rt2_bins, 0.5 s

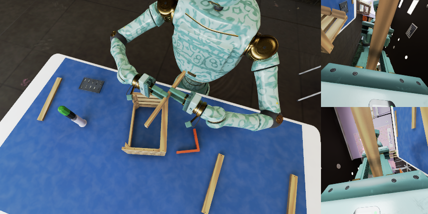R 477 -8 320, 0 100 0, 0 0 -100, 30. L 442 8 320, -1 -100 0, 0 0 100, 30. Base. Camera 750 132 910, -34 -20 -92, -54 84 2

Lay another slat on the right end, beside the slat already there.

0 128 128 128 128 128 128 255 128 128 128 127 127 128 132 128 128 128
